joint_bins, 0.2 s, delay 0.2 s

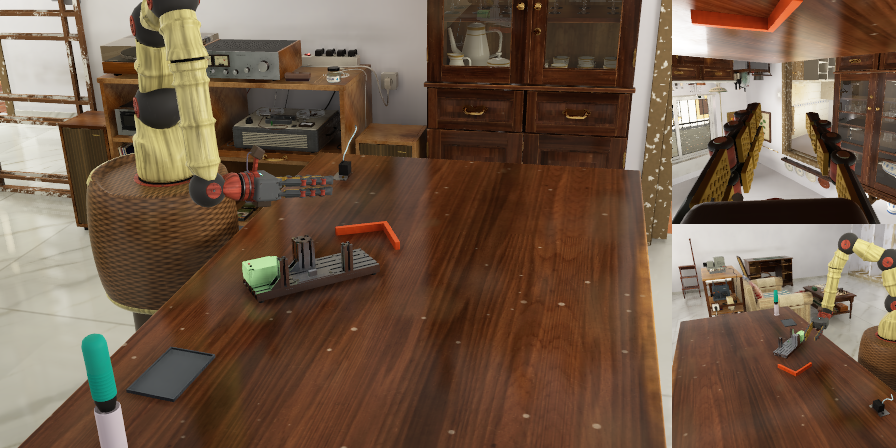R joints 48 18 40 112 85 82 8, 488 -101 153, 69 70 -16, -71 70 -4, 46. Torso joints 130. Base. Camera 1073 -1803 809, -28 88 -39, 96 29 -4

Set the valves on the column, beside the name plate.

116 108 134 137 134 109 86 90 128 128 128 128
